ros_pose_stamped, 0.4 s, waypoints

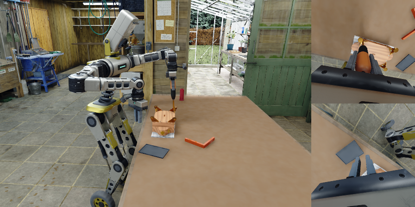R 370 -308 172, 0 1 -100, -91 43 0, 17. L 448 95 265, 6 5 -100, 29 -96 -3, 34. Base. Camera 850 -1301 646, -34 88 -32, 93 36 0
right_pose: {position: {x: 0.3699, y: -0.3085, z: 0.1725}, orientation: {x: -0.536, y: 0.844, z: 0.003, w: 0.001}}
right_gripper: {position: 0.0166}
left_pose: {position: {x: 0.4481, y: 0.0954, z: 0.2654}, orientation: {x: -0.988, y: -0.148, z: -0.031, w: 0.019}}
left_gripper: {position: 0.0337}
base: {forward: 0.0000, left: 0.0000, turn_left: 0.000}

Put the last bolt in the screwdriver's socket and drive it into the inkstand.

right_pose: {position: {x: 0.3705, y: -0.3082, z: 0.1714}, orientation: {x: -0.536, y: 0.844, z: 0.003, w: 0.001}}
left_pose: {position: {x: 0.4489, y: 0.0958, z: 0.2542}, orientation: {x: -0.988, y: -0.147, z: -0.032, w: 0.016}}
left_gripper: {position: 0.0237}
base: {forward: 0.0001, left: 0.0000, turn_left: -0.001}
